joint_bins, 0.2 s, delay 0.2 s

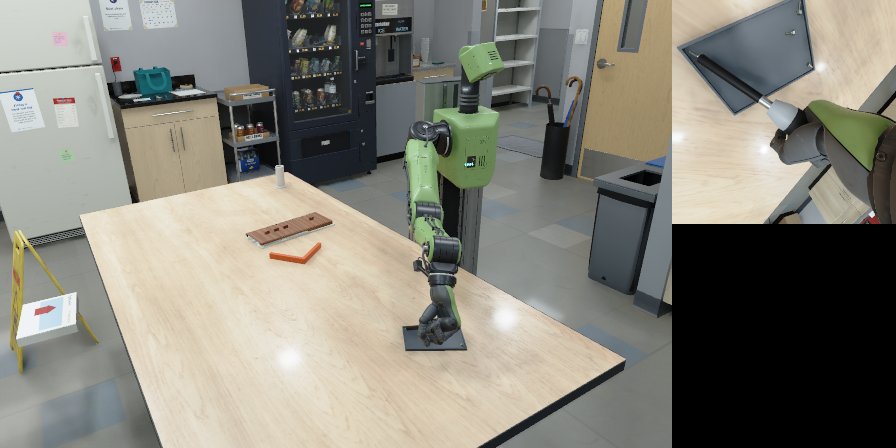R joints 58 15 45 -67 -110, 753 -399 66, 49 -75 -43, 28 61 -74, 0, tips 35 64 102, 20 38 67, 5 37 67, -10 35 60. Torso joints 568. Base. Camera 1657 -738 778, -91 15 -40, 18 98 -4

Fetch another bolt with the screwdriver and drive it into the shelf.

127 128 130 127 128 0 128 128 128 128 128 128 128 128 128 128 128 128 128 128 128 128
